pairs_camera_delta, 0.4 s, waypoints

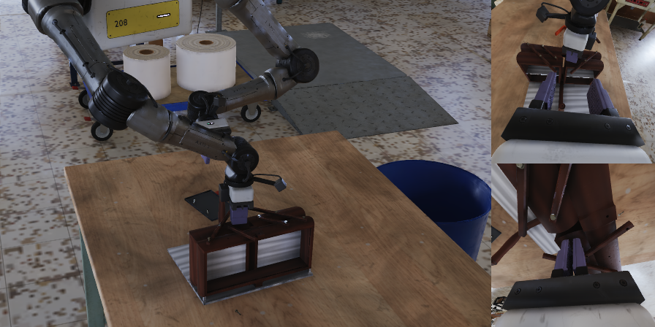R -17 134 1892, -2 89 46, 20 46 -87, 5. L -69 -24 1985, 31 73 -60, -94 14 -31, 54. Base. Camera 1174, 2 -89 -46

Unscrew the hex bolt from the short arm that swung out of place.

R: position x=+0 y=+0 z=+1 rotation rx=+0.1 ry=+0.0 rz=+0.0 grip=-5 | L: position x=+0 y=+0 z=+0 | base forward=+0 left=+0 turn_left=+0.0
